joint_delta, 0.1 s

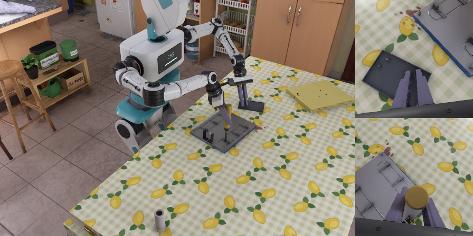R joints 100 27 -100 106 -102 67 -127, 505 -22 155, 36 21 -91, 50 -86 0, 31. L joints 49 84 -72 117 75 -41 -2, 438 322 22, 40 -30 -87, -60 -80 -1, 12. Torso joints 313. Base. Camera 1045 -1211 1153, -46 65 -61, 82 57 -2

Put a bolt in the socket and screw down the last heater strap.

R495501496501491494504469 L500499500499501499499500 B500500500
